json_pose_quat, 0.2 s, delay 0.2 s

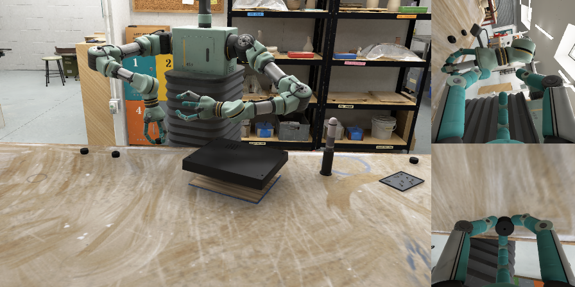R 422 -34 74, 0 18 -98, -25 -95 -18, 28, tips 0 -19 146, 21 13 146, -20 11 146. L 411 72 241, 0 -100 0, 34 0 94, 52, tips 0 34 147, 29 -17 147, -29 -17 147. Base. Camera 1654 731 641, -86 -35 -38, -38 92 1
{"right": {"position": [0.422, -0.034, 0.074], "rotation": [0.090, -0.988, 0.123, 0.012], "gripper": 0.028, "thumb": [0.000, -0.019, 0.146], "index": [0.021, 0.013, 0.146], "middle": [-0.020, 0.011, 0.146]}, "left": {"position": [0.411, 0.072, 0.241], "rotation": [0.696, 0.697, 0.122, -0.122], "gripper": 0.052, "thumb": [0.000, 0.034, 0.147], "index": [0.029, -0.017, 0.147], "middle": [-0.029, -0.017, 0.147]}, "base": [0.000, 0.000, 0.000]}

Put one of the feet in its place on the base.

{"right": {"position": [0.420, -0.026, 0.124], "rotation": [0.280, -0.915, 0.278, 0.086], "gripper": 0.014, "thumb": [0.000, -0.006, 0.140], "index": [0.002, 0.003, 0.136], "middle": [-0.002, 0.001, 0.136]}, "left": {"position": [0.411, 0.062, 0.241], "rotation": [0.696, 0.698, 0.121, -0.121]}, "base": [0.000, 0.000, 0.001]}
